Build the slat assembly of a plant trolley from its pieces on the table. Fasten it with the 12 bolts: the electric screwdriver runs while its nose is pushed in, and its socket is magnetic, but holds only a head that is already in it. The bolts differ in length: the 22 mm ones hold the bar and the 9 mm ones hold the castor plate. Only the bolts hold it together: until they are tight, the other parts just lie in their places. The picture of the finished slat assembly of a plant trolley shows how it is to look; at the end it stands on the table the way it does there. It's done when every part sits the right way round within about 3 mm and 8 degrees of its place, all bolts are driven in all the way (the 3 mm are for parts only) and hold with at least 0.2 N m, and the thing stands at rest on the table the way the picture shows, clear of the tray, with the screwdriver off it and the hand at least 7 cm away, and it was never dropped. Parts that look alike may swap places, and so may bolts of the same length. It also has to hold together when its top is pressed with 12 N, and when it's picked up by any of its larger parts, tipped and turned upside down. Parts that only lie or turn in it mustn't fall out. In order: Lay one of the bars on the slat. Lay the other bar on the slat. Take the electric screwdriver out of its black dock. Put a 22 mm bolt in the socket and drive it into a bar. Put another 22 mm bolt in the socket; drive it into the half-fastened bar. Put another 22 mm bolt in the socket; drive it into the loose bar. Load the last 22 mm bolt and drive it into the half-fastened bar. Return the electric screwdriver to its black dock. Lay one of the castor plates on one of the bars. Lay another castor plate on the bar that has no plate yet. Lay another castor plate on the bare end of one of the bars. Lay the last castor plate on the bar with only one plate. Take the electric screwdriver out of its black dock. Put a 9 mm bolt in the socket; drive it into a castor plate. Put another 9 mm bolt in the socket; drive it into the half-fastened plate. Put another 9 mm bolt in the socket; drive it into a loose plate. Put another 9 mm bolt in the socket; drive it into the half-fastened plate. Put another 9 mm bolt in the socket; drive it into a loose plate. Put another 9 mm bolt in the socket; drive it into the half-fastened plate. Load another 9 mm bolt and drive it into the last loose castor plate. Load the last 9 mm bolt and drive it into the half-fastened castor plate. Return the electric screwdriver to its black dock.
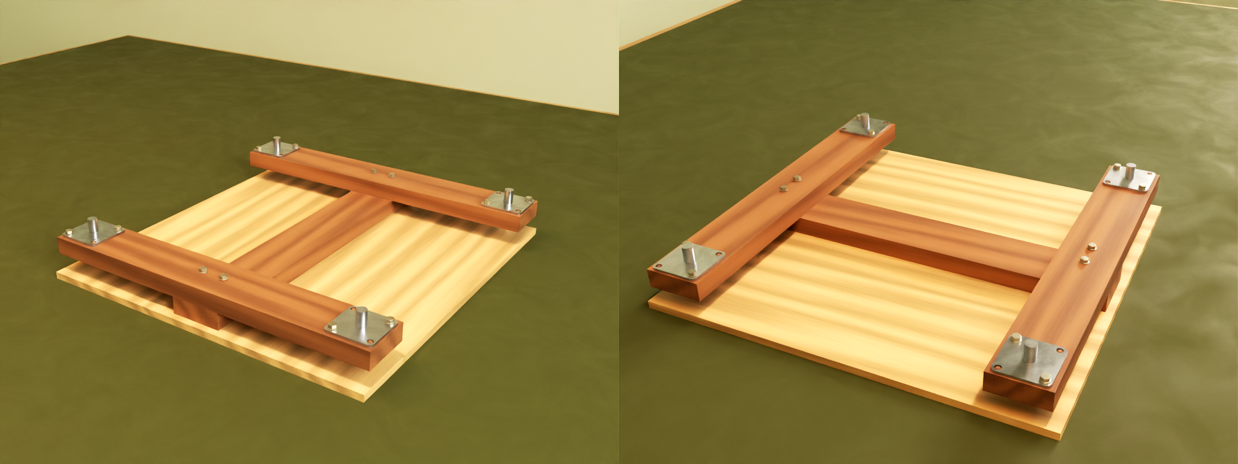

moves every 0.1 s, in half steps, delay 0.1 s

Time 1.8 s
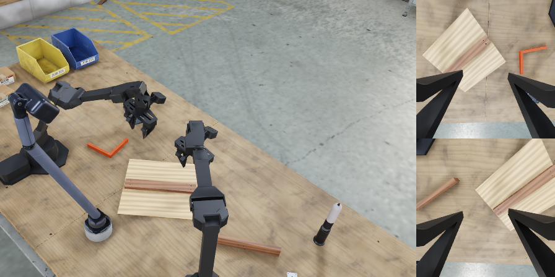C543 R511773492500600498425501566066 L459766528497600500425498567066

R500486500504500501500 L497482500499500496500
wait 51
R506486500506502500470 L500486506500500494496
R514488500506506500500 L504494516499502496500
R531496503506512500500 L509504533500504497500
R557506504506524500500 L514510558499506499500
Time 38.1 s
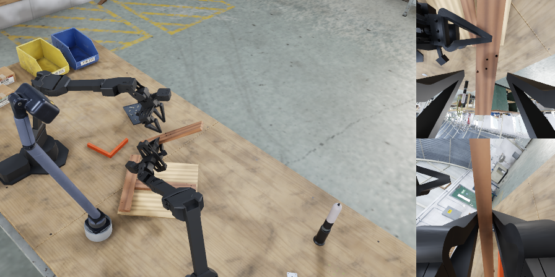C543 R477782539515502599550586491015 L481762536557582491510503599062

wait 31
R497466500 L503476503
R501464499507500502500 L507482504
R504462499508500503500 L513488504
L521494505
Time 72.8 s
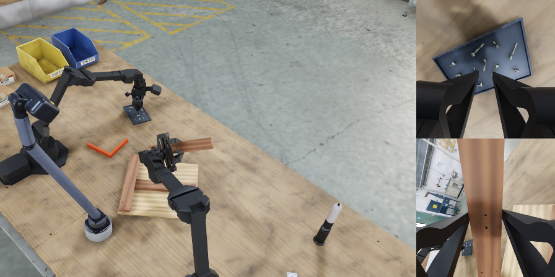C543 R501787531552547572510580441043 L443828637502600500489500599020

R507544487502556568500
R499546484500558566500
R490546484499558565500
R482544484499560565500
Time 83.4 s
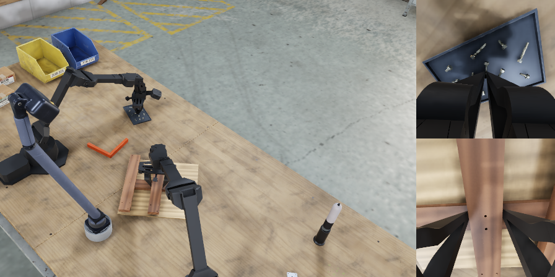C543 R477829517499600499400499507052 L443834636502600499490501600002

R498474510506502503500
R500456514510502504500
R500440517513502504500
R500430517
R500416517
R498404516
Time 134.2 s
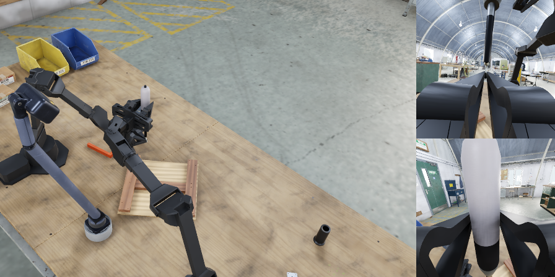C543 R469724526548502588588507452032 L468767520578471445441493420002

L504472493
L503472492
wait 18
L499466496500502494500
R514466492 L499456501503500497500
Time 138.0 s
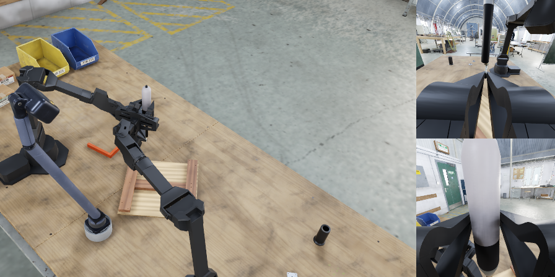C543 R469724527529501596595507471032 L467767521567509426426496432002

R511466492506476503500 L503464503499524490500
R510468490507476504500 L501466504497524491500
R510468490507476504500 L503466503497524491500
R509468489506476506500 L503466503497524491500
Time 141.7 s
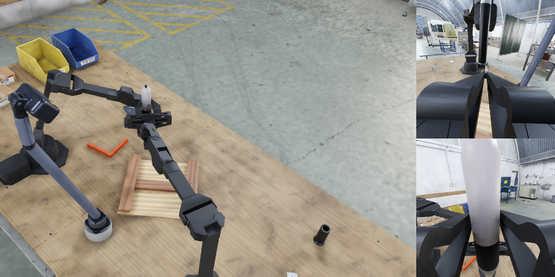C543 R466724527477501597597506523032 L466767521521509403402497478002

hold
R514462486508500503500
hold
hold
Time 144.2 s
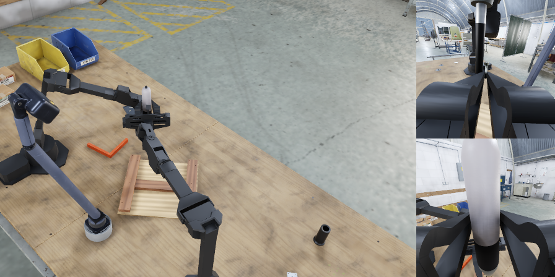C543 R466726529488503599599505512032 L466766521531508405405498469002

R509456489508526503500 L494474494499472493500
R510456490508528503500 L493474496497472494500
R510458490508528503500 L494474494497472494500
R510458490508528503500 L494474494497472494500
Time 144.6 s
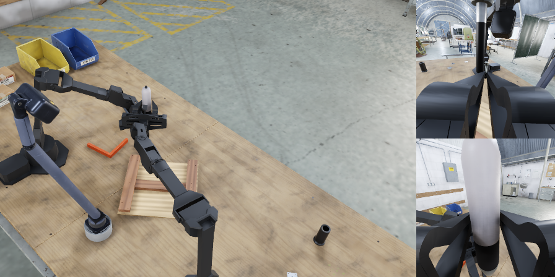C543 R467726529503503600600505497032 L466766521545507411411498454002

R509458489510528502500 L493474496499472493500
R510458487510530502500 L493476496500472494500
R510458487508530503500 L493476496499470496500
R510458487508528503500 L493476496499470496500
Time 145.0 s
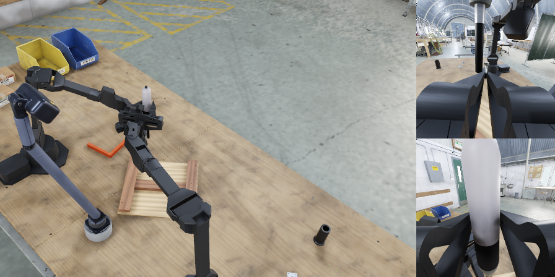C543 R468727529517503598598504483032 L467766521557507418418498442002

R509458489508528503500 L493476498497472494500
R510458487508528503500 L493476498497472494500
R510458487510528502500 L494476500497472494500
R510458487508526500500 L494474497499472496500
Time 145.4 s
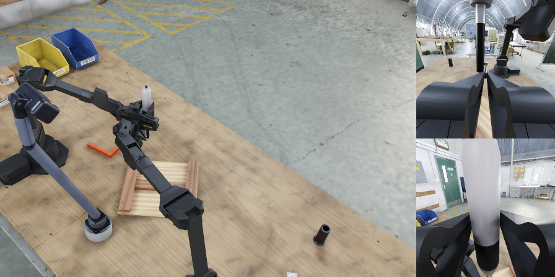C543 R469727529533504594594504467032 L466766521570507428428497430002

R509458486508526500500 L494474497499474496500
R510458485508522503500 L494476497499478496500
R510458485508518503500 L493478498499484496500
L493480498499488496500
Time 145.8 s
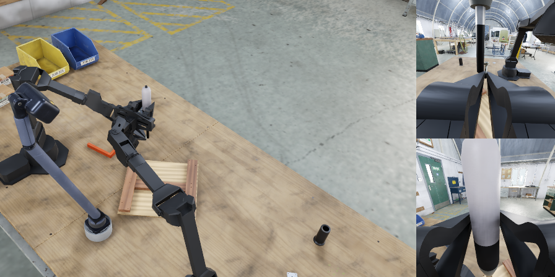C543 R470726528545504589589503455032 L466766521579508439439497421002

hold
hold
L493476498497500494500
hold
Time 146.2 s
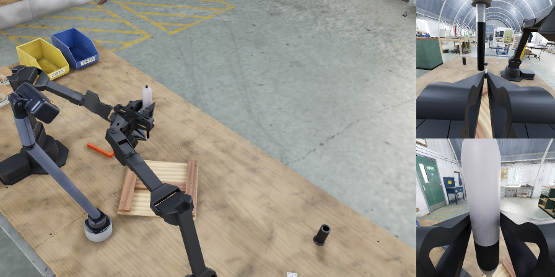C543 R470726528548504588587503452032 L466766521581508442442497419002

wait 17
L496476499497500494514
L496476499497500494506
R509460489 L496478499
R513462490508502503500 L497480500500500494500
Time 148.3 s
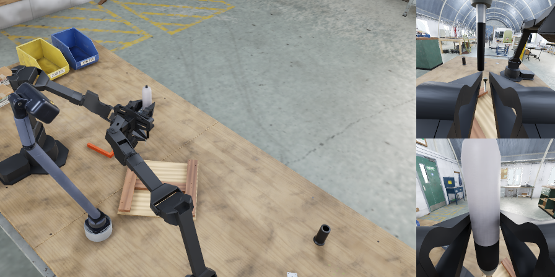C543 R470726528548504588587503452032 L466766521581508442442496419007

R517462492 L499484499
R517458492 L499488499500500497500
R519456490 L501494499
L501502499
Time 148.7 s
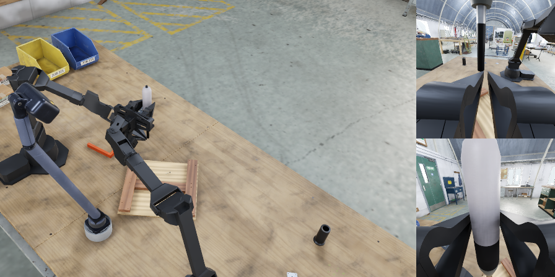C543 R470726528548504587587503452032 L466766521581507442442497419005

L501508499
L500510497
R517456489 L500508497
L499504496
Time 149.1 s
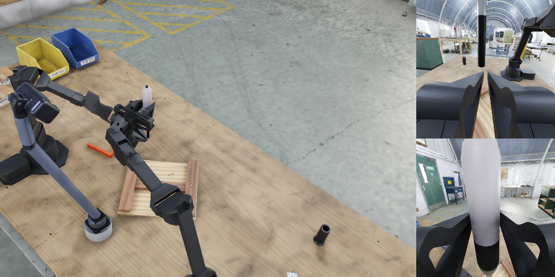C543 R471726528548504587587503451032 L467768521581508442442497418005

L499500496
hold
L499494496
hold
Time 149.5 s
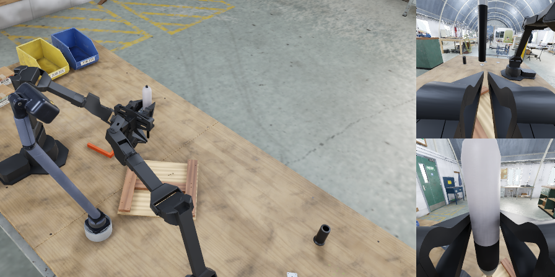C543 R471726528548504587587503451032 L467769521581508442442497418005

hold
hold
hold
hold
hold
hold
hold
hold
hold
hold
hold
hold
hold
L499492496500502497500
hold
R517456489
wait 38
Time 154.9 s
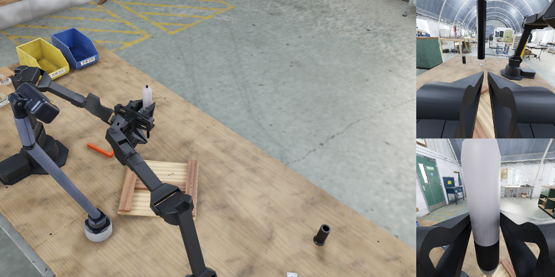C543 R471726528549504587587503451032 L467770521581508442442497419005

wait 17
R517456489 L499488499500500497508
R526450489511502503500 L496484501
R543442489 L491480505499500496500
R565438493514504503500 L483476514
R593432493518506502500 L476474524
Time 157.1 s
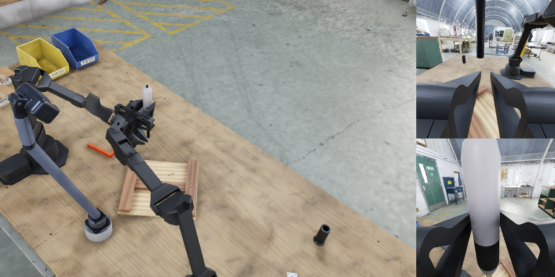C543 R471727529548504587587503452032 L466771521581509442442497419013

R623426492521510502500 L463474533499498493500
R644428489523510500500 L450476540502498493506
R657432485523510500500 L453472543510500487500
R662436478521510499500 L465464542523502481500
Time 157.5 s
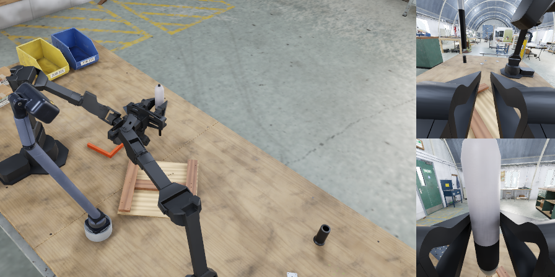C543 R484725530551500586586504449032 L462770525581508442442497419014

R663444468520508498500 L498462538542506471500
R662452461518508496500 L529464530562508463500
R655462451516506496500 L559460518579512452500
R647470445513506496500 L578462506592518445500
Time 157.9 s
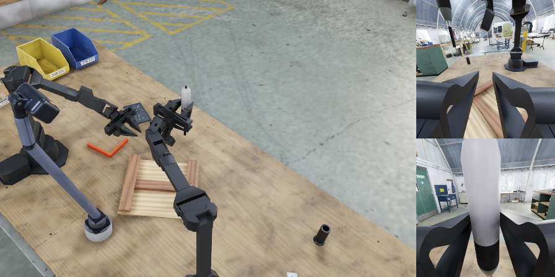C543 R508723530555495583583506445032 L460767531581511442441519422019

R638480436 L581468500597524442500
R630490427510504499500 L578474500600530440500
R626500418507504499500 L568486498599536438500
R621508409507504499500 L558496497597542440500
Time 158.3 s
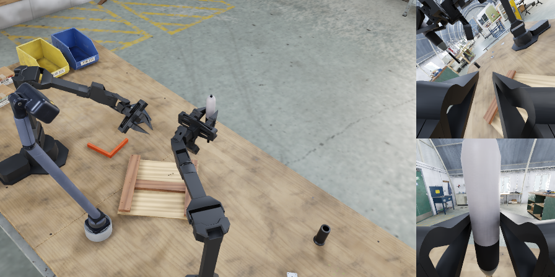C543 R532727522558493582582506443032 L473765532577520440449576460019

R611520404506504500500 L552506500596546441500
R602530404503504500500 L549512505596548441500
R587536408501504501500 L548518512594550440500
R575534414500504503500 L548522521593552441500
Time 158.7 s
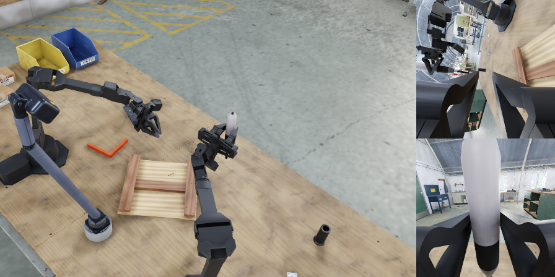C543 R550736509560496580580506441032 L481770531568532434474595519019

R558522425501502501500 L545528529592556442500
R542510440503502500500 L543532536590558444500
R523494458 L540536542590560447500
R512484475 L540540547589562448500
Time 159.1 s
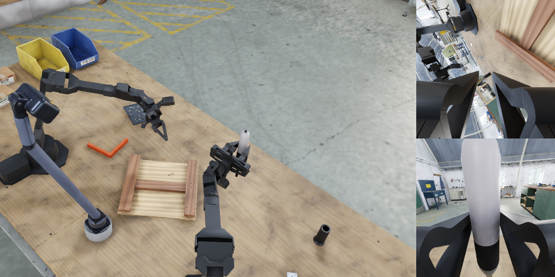C543 R559745499561500579579506439032 L487778535558547434516573566019

R505474485507500499500 L540542553589566448500
L541546560589568451500
L541548569586572454500
R503468494 L538550574586574456500
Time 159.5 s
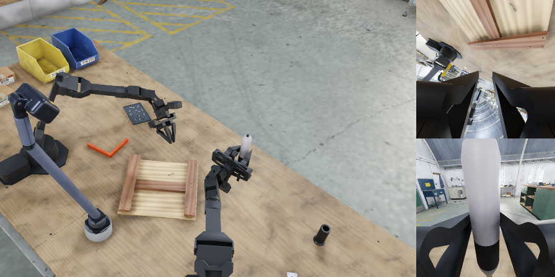C543 R559746498561501579579506439032 L492787541550562439554532578019

R503468494507500496500 L534550578584576461500
L532550583584578466500
L526548567581584472500
L519546543577590476500
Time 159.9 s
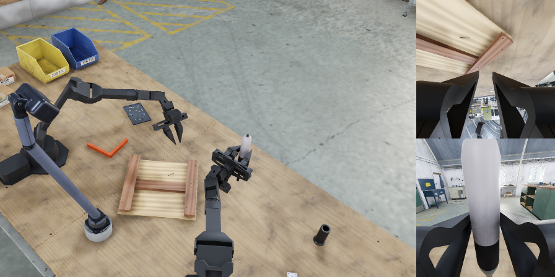C543 R559746498560501580579506440032 L497799552540578453586485549019

L507540504571596484500
L499534462564600491500
L489530425558606497500
L479528403554608504500
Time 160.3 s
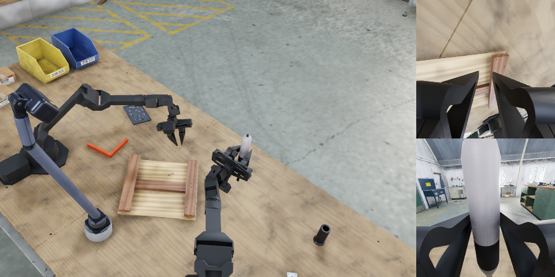C543 R559746498560501580580506440032 L498811556524593472594470482019

L475524402549606505500
L473520409544598508500
L476520426537582506500
L476526446528564506500
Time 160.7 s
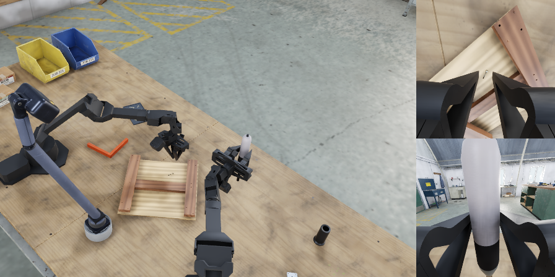C543 R559746498560501580580506440032 L492819541506599488567487427019

L482528467520542503500
L488530484511524503500
L494526494
L500516500
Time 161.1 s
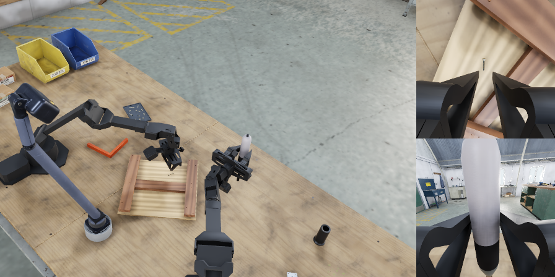C543 R559746498560501580580506440032 L489824535501600497548497412019

L501504499
L503496497
hold
hold
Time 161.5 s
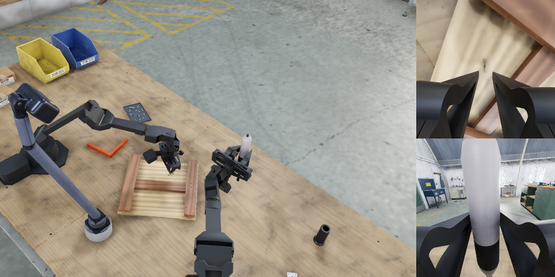C543 R559746498560501580580506440032 L489828535500600498547498412019

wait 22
R503468494
hold
hold
hold
hold
hold
hold
hold
hold
hold
hold
hold
hold
hold
L507474502500498494500
L511458506500496492500
L513452507499494490500
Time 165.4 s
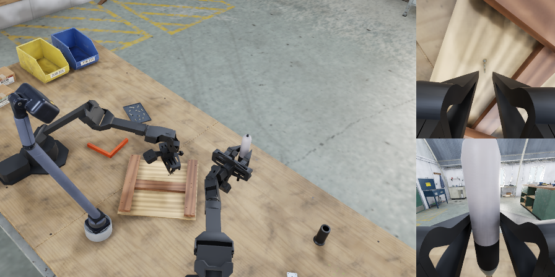C543 R559746498560501580580506440032 L489828535500600498547498412019

L514452506499492490500
L515452507
L515452507497494489500
hold
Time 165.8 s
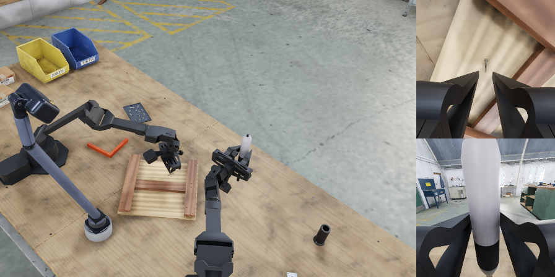C543 R559746498560501580580506440032 L489828536500600499550499413019

hold
hold
hold
hold
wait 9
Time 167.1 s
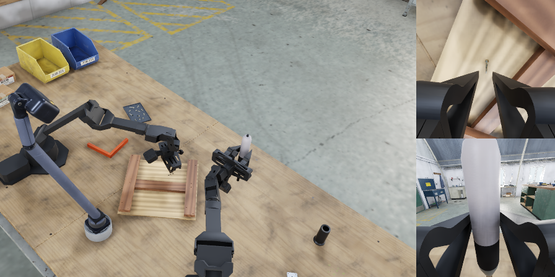C543 R559746498560501580579506440032 L489827536500600498550498413019

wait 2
L511462503499496490490
L508478503499498493500
L507490502499498496500
L503498500
R503468494 L503504497
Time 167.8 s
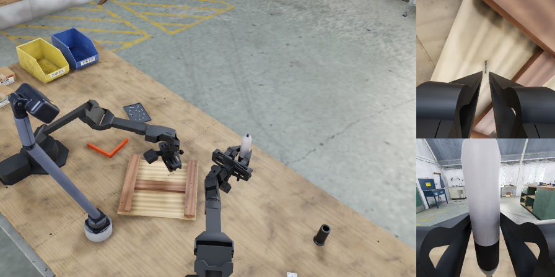C543 R559746498560501580579506440032 L489828536501600498551498414009

L503512497
L504512496
L504512496500500497500
L504508496
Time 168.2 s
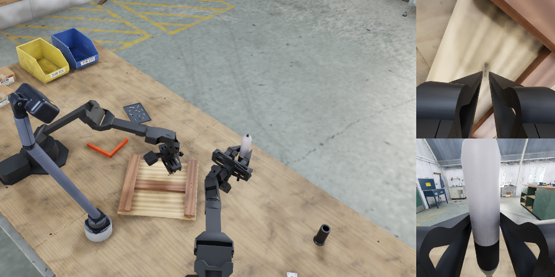C543 R559746498560501580579506440032 L489831536501600498551498414009

L501506496
L501502496500500497491
L501500496
L503496494499500499500
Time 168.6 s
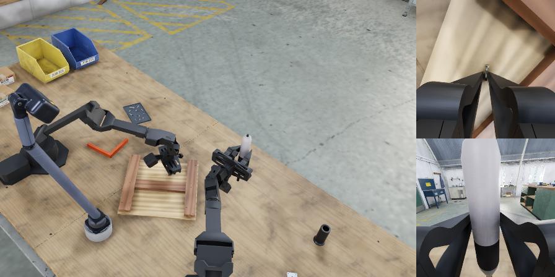C543 R559746498560501580579506440032 L489834536501600498551498414002

L502496493
hold
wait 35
R497464503 L506476492499502496500
R493458513507500496500 L512450489499502490500
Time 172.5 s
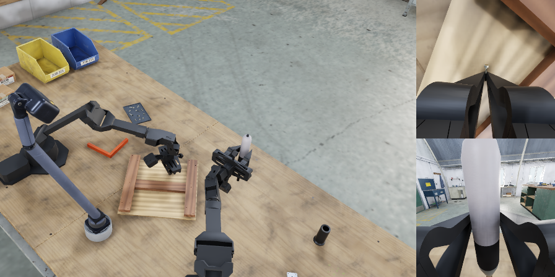C543 R559746498560501580579506440032 L489834536501600498551498414002

R477442531510500493500 L513432490
R460426547513498493500 L513416488497502489500
R438408562514496492500 L506400480493496487500
R424396571517494492500 L496392470487488490500
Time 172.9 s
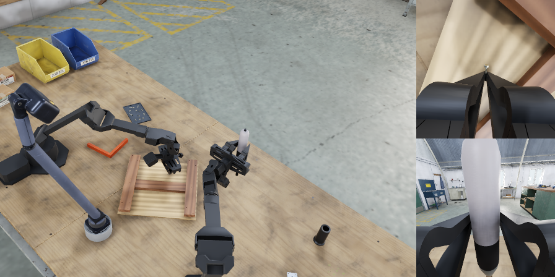C543 R556742503560499580580505440032 L489831536500600498551498414002

R408392575 L481390449477472494500
R397394577517496495500 L465400426466460499500
R384398573516496496500 L445414411455442510500
R376406564516496499500 L431426405446428522500
